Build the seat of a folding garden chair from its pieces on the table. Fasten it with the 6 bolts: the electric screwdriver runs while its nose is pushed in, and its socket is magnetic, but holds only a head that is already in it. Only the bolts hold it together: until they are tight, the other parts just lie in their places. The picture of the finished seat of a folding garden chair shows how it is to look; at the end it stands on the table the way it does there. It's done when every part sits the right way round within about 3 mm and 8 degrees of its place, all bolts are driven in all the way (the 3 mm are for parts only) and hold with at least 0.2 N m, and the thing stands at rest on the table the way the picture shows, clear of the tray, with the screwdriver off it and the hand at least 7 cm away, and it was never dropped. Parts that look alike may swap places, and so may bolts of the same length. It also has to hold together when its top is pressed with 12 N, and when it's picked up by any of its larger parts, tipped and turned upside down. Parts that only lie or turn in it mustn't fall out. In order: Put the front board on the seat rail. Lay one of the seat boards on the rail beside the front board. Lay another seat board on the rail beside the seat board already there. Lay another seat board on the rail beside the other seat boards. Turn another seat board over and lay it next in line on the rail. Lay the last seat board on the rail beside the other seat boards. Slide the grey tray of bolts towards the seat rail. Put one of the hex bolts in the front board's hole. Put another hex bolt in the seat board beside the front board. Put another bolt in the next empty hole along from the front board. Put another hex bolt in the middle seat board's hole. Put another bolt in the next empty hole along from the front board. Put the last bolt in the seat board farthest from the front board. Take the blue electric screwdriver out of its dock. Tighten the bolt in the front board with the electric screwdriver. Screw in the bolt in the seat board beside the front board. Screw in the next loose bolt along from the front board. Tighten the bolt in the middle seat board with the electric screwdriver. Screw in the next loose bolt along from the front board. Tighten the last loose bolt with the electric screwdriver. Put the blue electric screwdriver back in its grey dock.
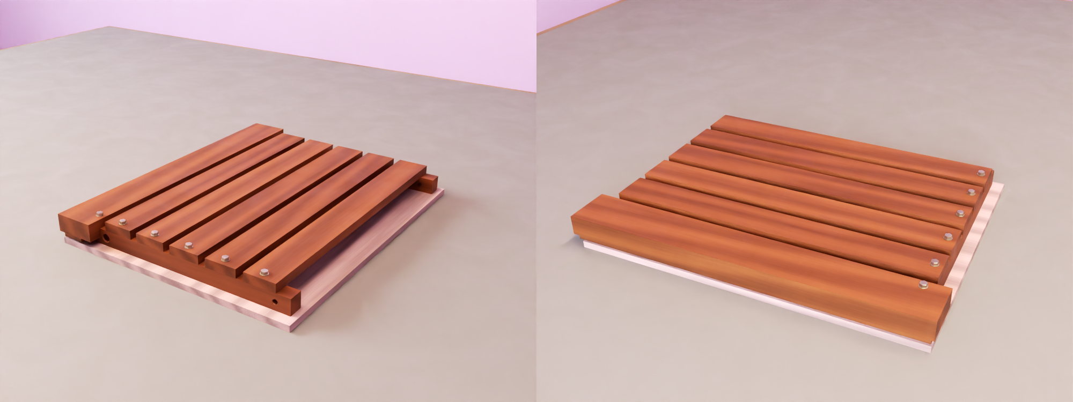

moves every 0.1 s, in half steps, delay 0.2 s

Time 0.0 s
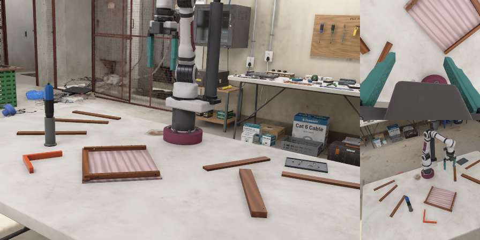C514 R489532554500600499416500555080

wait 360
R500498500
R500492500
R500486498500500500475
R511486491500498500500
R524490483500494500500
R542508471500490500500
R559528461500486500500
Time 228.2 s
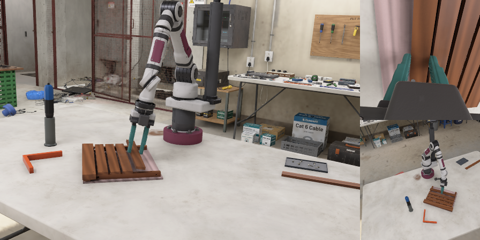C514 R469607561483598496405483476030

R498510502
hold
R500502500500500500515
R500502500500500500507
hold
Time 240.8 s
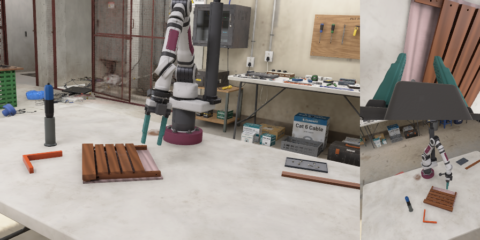C514 R486596553486599492408484463046

R597490464499478494500
R600494462499480492500
R603500465499480492500
R607502467499480492500
R608504473499480492500
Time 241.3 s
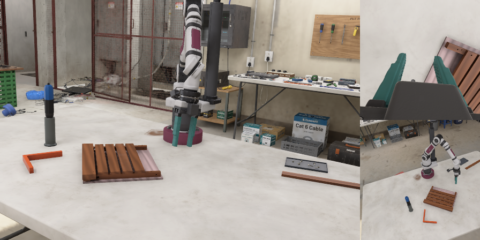C514 R512593543492599489416487447046

R610504478499480492500
R610502478499480494500
R610502476499482494500
R610500478499482492500
R609498483499480492500
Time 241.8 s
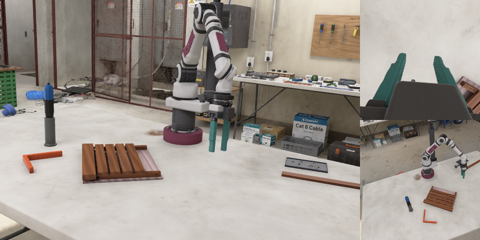C514 R541594537497599488427490433046

R606504491501480492500
R605510497501482492500
R609516502501482492500
R612518504501482494500
R612518504501482494500
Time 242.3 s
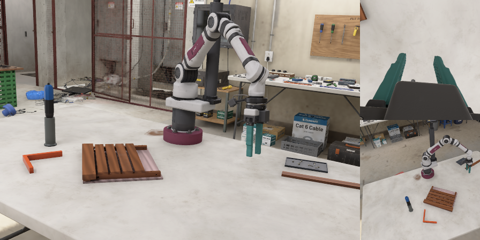C514 R569595535504599489438494421046

R608516506501482494500
R606516509501482494500
R605518511501482492500
R607520515501482492500
R606520519503482494500
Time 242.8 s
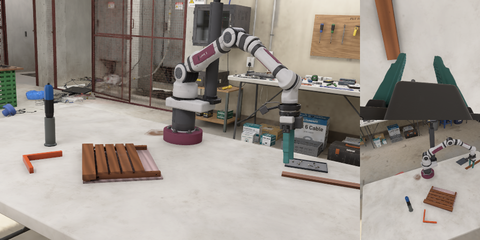C514 R597599537509599492452497412046

R594522518503484494500
R579528516501486494500
R555534509500490496500
R536538504
R518532500500498498500
